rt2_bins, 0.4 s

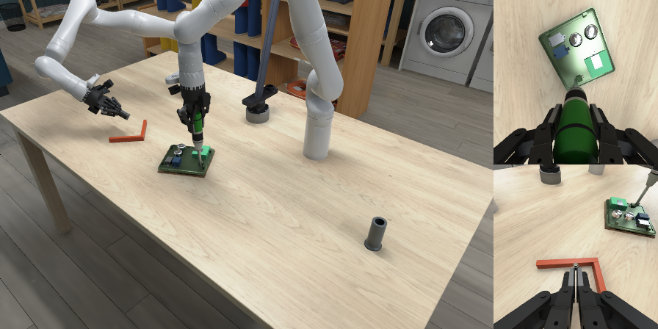R 439 -320 88, -49 65 -58, 75 66 9, 2. L 410 78 189, 0 0 -100, -99 -10 0, 40. Camera 1103 898 831, -60 -52 -61, -66 75 0

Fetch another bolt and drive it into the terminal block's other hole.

0 138 197 133 151 161 111 255 129 128 128 128 128 128 166
